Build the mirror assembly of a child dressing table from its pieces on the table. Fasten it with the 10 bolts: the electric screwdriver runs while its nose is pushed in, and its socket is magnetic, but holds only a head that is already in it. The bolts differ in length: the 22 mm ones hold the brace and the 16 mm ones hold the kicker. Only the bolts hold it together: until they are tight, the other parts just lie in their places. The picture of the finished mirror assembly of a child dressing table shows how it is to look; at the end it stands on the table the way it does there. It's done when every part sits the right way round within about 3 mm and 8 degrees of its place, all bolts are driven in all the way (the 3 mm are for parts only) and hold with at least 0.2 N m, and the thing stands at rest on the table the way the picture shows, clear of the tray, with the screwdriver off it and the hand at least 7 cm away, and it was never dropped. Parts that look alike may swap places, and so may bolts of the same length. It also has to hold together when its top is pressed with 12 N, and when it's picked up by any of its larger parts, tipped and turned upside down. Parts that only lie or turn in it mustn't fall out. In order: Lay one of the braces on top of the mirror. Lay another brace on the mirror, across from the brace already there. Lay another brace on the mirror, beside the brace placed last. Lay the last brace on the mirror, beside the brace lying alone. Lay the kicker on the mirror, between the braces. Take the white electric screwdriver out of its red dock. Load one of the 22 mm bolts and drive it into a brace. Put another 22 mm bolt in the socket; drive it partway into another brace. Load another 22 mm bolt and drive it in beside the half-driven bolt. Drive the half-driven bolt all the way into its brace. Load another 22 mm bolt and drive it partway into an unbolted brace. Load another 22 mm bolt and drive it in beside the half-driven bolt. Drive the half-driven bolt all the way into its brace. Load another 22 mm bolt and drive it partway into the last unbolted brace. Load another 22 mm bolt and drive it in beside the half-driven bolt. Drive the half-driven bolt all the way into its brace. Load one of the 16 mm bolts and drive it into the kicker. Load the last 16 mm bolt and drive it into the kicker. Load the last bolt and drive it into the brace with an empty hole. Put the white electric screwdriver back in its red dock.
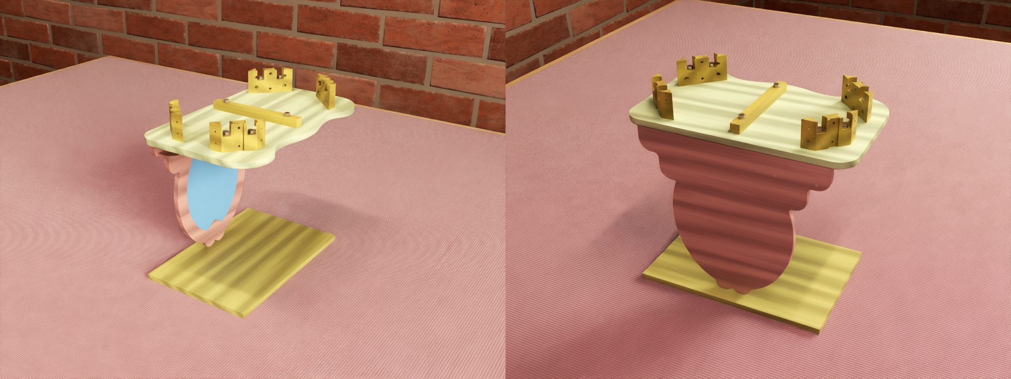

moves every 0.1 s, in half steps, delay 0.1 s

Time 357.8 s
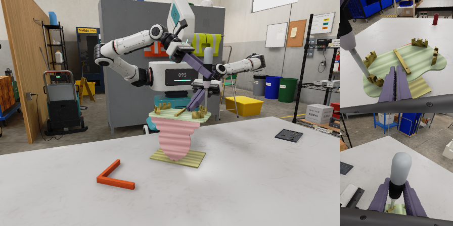C516 R536520450574556462453502412032e422504506 L517556460446550432422501563003e614515549

R500502500
hold
R502502498
R504502497
R504502499
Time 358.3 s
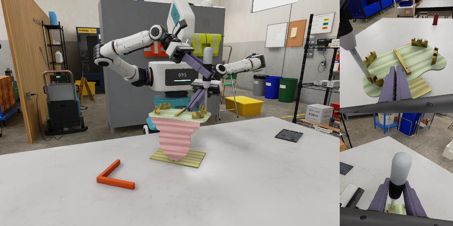C516 R536520450574556462453502412032e422504506 L517556460446550432422501563003e614515549

hold
R504502501
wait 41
R502500500
R502496500
R504494501
hold
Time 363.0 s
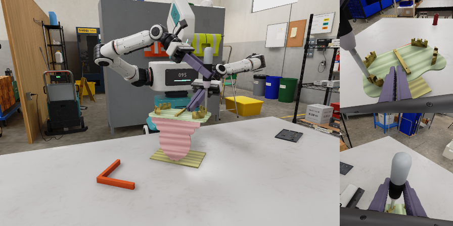C516 R536520450574556462453502412032e422504506 L517556460446550432422501563003e614515549

R504496501
R504500501
hold
R502502500
R502502500
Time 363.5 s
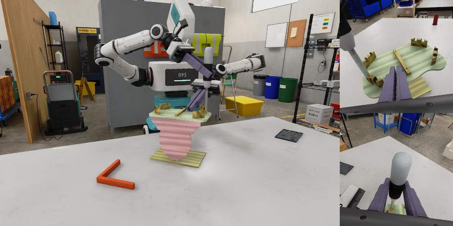C516 R536520450574556462453502412032e422503506 L517556460446550432422501563003e614515549

R504502499
hold
R504502501
hold
R502502502
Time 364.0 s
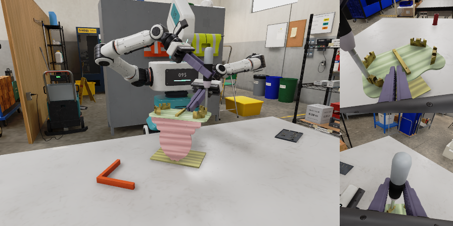C516 R536520450574556462453502412032e422503506 L517556460446550432422501563003e614515549

R502502500
R502502498
hold
hold
hold
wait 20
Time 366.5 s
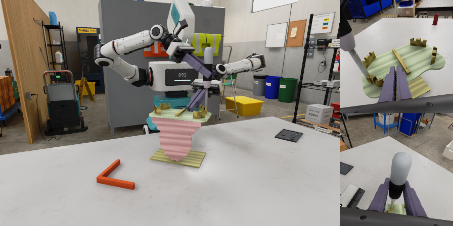C516 R536520450574556462453502412032e422504506 L517556460446550432422501563003e614515549

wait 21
R504500499
R504496499
R504494501
hold
hold
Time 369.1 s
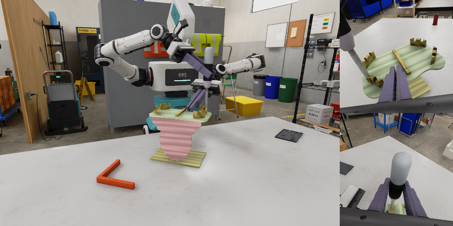C516 R537520450574556462453502412032e422503506 L517556460446550432422501563003e614515549

R502498500
R502502500
R504504499
R504504499
hold
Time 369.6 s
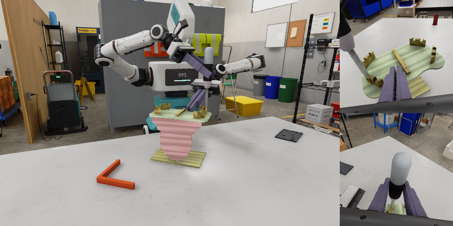C516 R537520450574556462453502412032e422504506 L517556460446550432422501563003e614515549

R504502497
R504502499
R504504501
R503504504
R500504502e495498503
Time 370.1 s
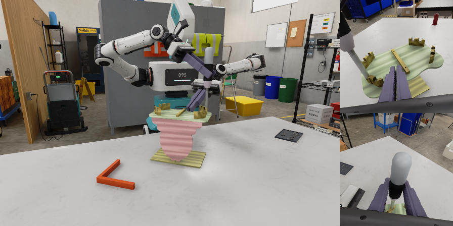C516 R537520450574556462453502412032e422504506 L517556460446550432422501563003e614515549

R500504498
R502504498
hold
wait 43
R504500501
R504496501
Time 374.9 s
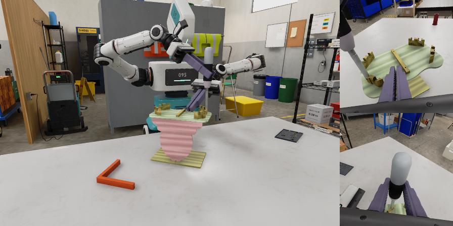C516 R537520450574555462453502412032e422503506 L517556460446550432422501563003e614515549

hold
R504496499
R504498499
R504500501
R502502500
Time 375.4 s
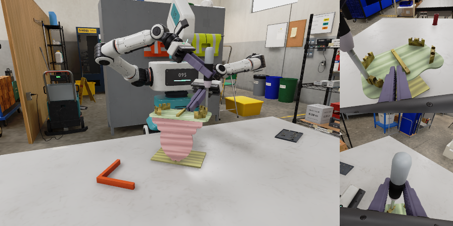C516 R537520450574556462453502412032e423503506 L517556460446550432422501563003e614515549

R502502500
R504502499
hold
hold
R504502501
R502502502
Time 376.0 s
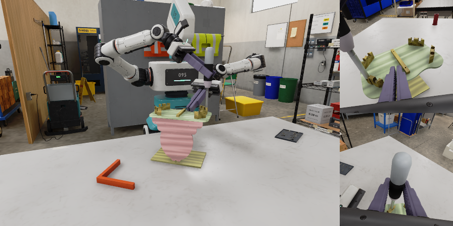C516 R537520450574556462453502412032e423503506 L517556460446550432422501563003e614515549

hold
R502504498
hold
hold
R504504499
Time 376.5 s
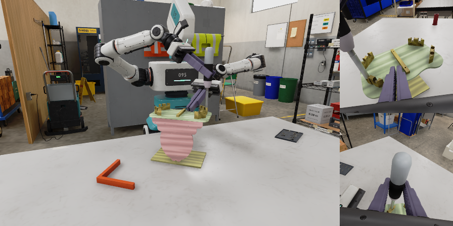C516 R537520450574556462453502412032e422503506 L517556460446550432422502563003e614515549

hold
hold
hold
hold
hold
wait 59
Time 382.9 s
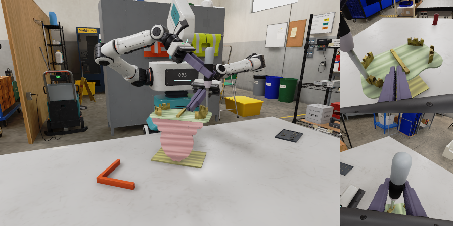C516 R537520450574556462453502412032e422503506 L517556460446550432422501563003e614515549

hold
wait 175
R502502500
hold
R500500500
R500498500
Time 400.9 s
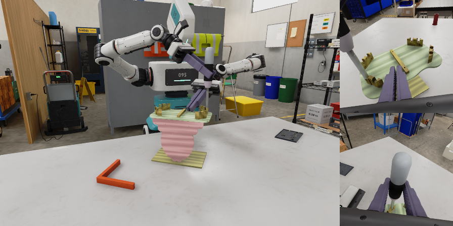C516 R537520450574555462453502412032e422503506 L517556460446550432422501563003e614515549

R500494498
R500488498
R500482498
R500476500
R500474500
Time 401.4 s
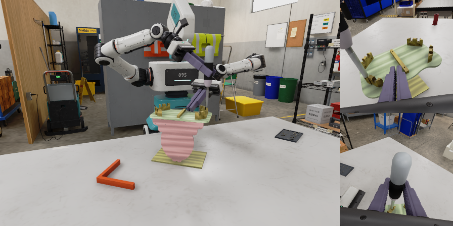C516 R537519450574555462453503412032e423503506 L517556460446550432422501563003e614515549

R498470498
R496462491 L502506500
R492458479 L502500502e496488501
R486470460 L500484500
R481484445 L498464498
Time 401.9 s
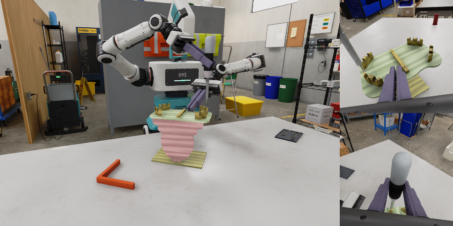C516 R536510448574555463453503412032e425500506 L518556460446550432422501563003e614514549

R481504445 L496448493500504500500
R487516456 L493448485500510500500
R493520475 L490464469500520500500
R498518492 L489484457500528500500e485562464
R500512498 L490504459500528500500
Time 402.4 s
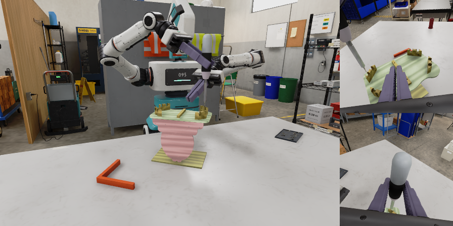C516 R532511436575555463453503412032e428504503 L516545456441551437427501569003e612511548

R500506500 L492526469498524500500
L495536483498516500500
L500544492
L502538498
L502530498
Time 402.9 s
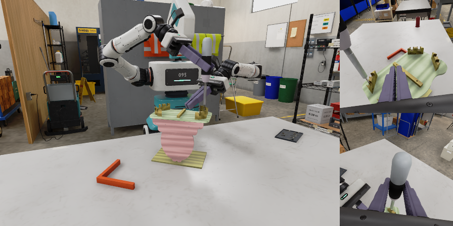C516 R532513435574555462453503412032e428504503 L515551449431551449441501581003e608527541

L500520498
L500514500
L500508500
hold
hold
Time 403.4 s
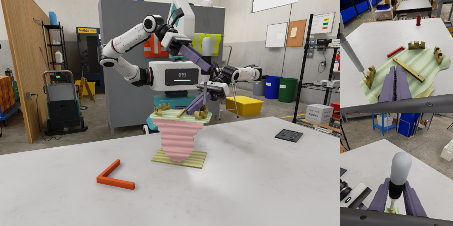C516 R532513436574555462453503412032e428504503 L515556449431550448441501580003e608529541

hold
hold
hold
hold
hold
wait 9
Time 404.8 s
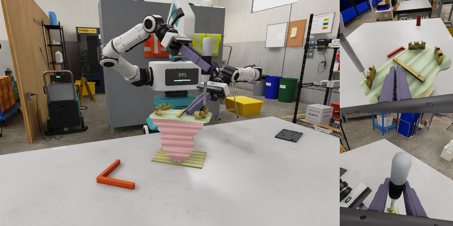C516 R532513436574555462453503412032e428504503 L515556449431550448441501580003e608530541

hold
hold
hold
hold
hold
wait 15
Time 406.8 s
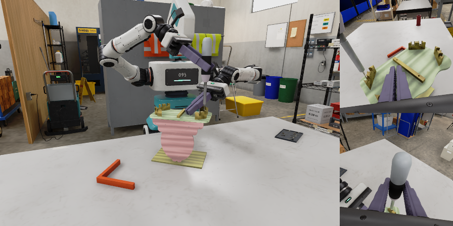C516 R532513436574555462453503412032e428504503 L515556449431550448441501580003e608530541

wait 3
R500502500
R502508500
R502514498
R500514498
R498512498
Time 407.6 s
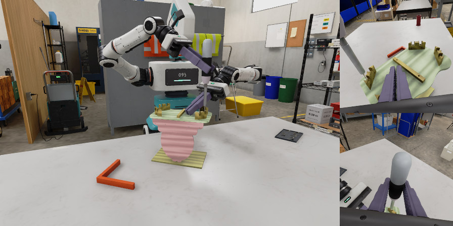C516 R533515435574555462453503412032e427505503 L515556449431550448441501580003e608530541

hold
R500504498
R500504500
R500504500
hold
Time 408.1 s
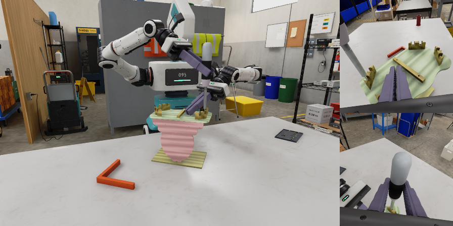C516 R533517435574555462453503412032e427506503 L515556449431550448441501580003e609530541

hold
hold
hold
hold
hold
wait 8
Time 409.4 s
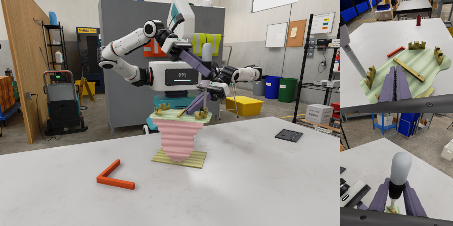C516 R533518435574555462453503412032e427506503 L515556449431550448441501580003e608530541

hold
hold
hold
hold
hold
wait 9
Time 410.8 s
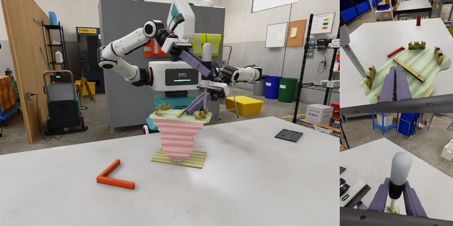C516 R533518435574555462453503412032e427506503 L515556449431550448441501580003e608530541

hold
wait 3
R500500500
R498506502
R498510502
R498510502
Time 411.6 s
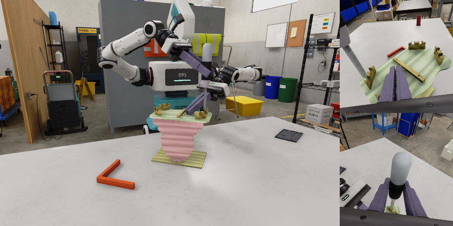C516 R533518435574555462453503412032e426507503 L515556449431550448441501580003e609530541

R500508500
R500506500
R500506500
R502502498
hold
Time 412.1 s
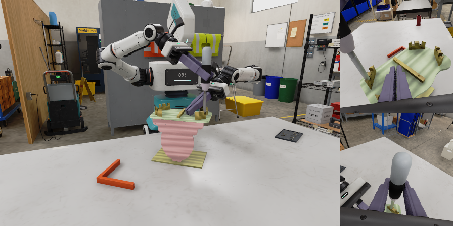C516 R532520436575555462453503412032e425508503 L515556449431550448441501580003e608530541

hold
R500500502
R498500502
hold
R498500498
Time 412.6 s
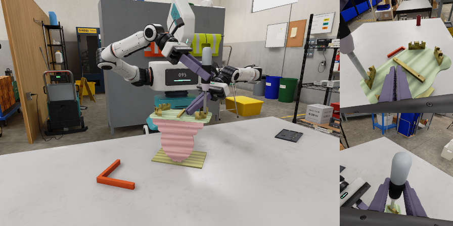C516 R532521436574555462453503412032e425508503 L515556449431550448441501580003e608530541

hold
R500500498
R500500500
hold
hold
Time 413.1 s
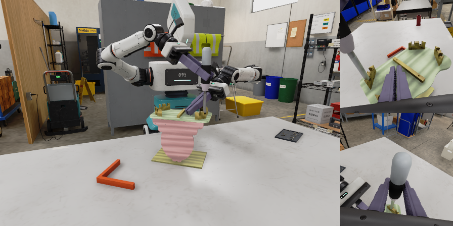C516 R532521435575555462453503412032e425508503 L515556449431550448441501580003e609530541

hold
hold
hold
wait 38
R500506500
R500510500
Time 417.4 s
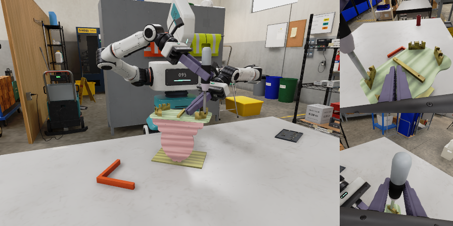C516 R532521435575555462453503412032e425508503 L515556449431550448441501580003e608530541

R500514500
R500516498
hold
R500514498
hold
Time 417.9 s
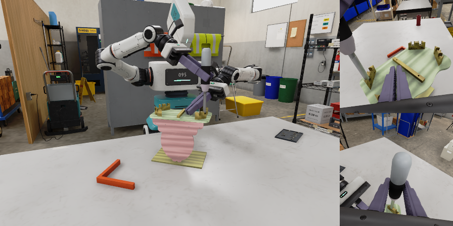C516 R532521436575554462453502412032e425508503 L515556449431550448441501580003e608530541

R502516498
hold
hold
hold
hold
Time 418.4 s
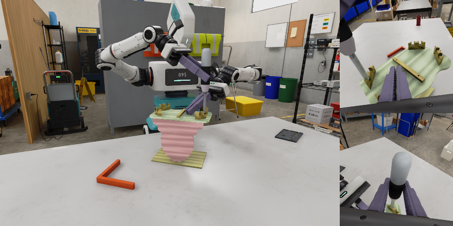C516 R532522436575554462453502412032e424508503 L515556449431550448441501580003e608530541

Re502522491
hold
hold
R500510498
hold
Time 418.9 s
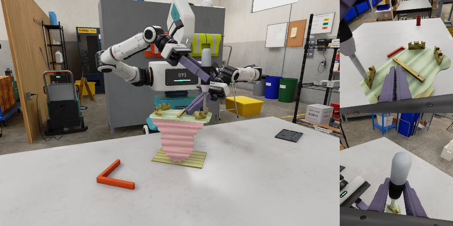C516 R532522436575554462453502412032e425511502 L515556449431550448441501580003e608530541

R502510498
hold
hold
hold
R500510498
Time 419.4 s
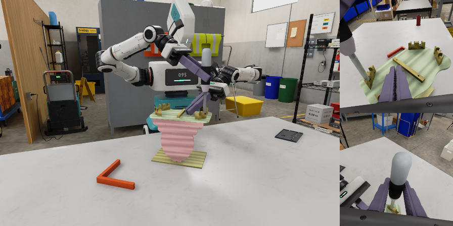C516 R532522436575554462453502412032e425511502 L515556449431550448441501580003e608530541

hold
hold
hold
hold
hold
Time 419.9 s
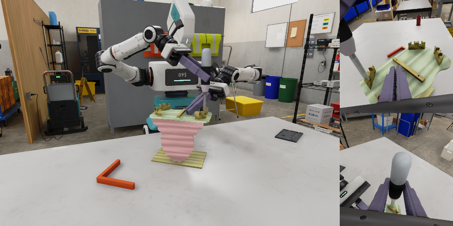C516 R532522436575554462453502412032e425511502 L515556449431550448441501580003e608530541

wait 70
R500508498
R500506498
R500502498
R500498498
R500490498
R500478500 L500502500
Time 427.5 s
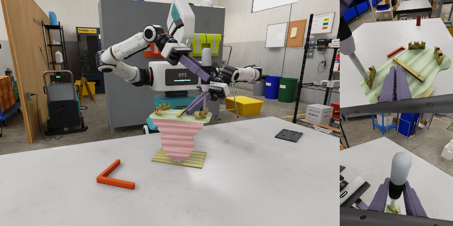C516 R532521435575555462453503412032e425511502 L515556449431550448441501580003e608530541

R498460500 L500490502
R498448502 L503472504500500498505
R500442502 L507450503500498500500
R500442502 L520446508504494501500
R500450502 L543458512510488500500
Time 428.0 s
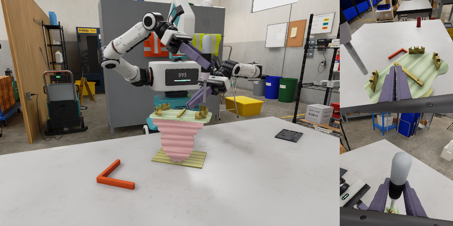C516 R532510436574555463453503412032e429506502 L516548449431551448440501580003e608526541

R500462500498500498500 L567476519516480501500
R500478500 L585492526521474502500
R500490500 L594500532523470502500
L598504533525468501500
L599506535527468501500
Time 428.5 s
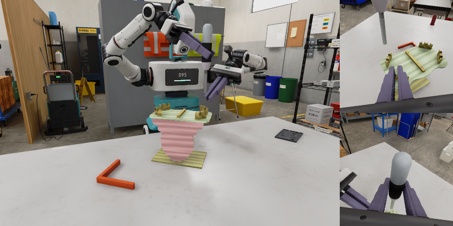C516 R532503435575554462453502412032e432503503 L537544456443559443423487563007e619517552

L597506538527470501500
L597504538525470501500e531478551
L599506535525470501500
L599506535525468501500
L601504535525468501500
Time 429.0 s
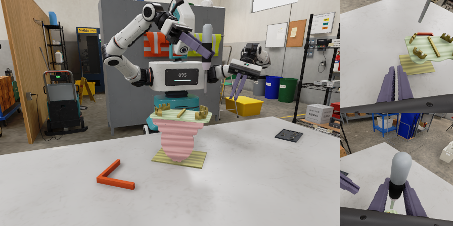C516 R532503435575554462453503412032e432503503 L564545466459572444409474533007e628512566

L598508533527470501500
L595520534527470501500
L591536535525470501500
L584548534525470501500e513502526
L580556533524468499500
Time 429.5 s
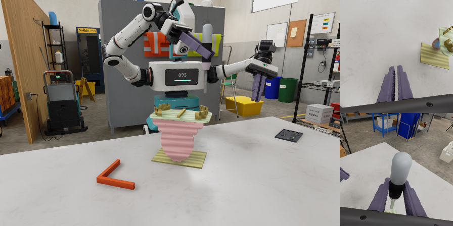C516 R532503435575554462453503412032e432503503 L590551475473583452405468498007e633512576

L580558533524468499500
L582560535525468501500
L585562536525468501500
L583562537525468501500
L582560535525468501500
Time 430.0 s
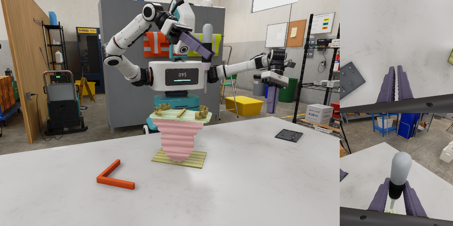C516 R532503435575554462453503412032e432503503 L613567485484593466412471462007e636515580

L580560535527470501500e499508496
L580562533525470501500
L573562530522470500500
L565564530520474500500
L549560523516480501500
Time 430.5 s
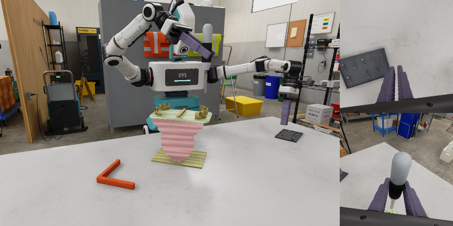C516 R532503435575554462453502412032e432503503 L634585493489598485428482433007e637519579

L529554511
L513540504502496498500
L504522501
L500508500
L500502500500500500500
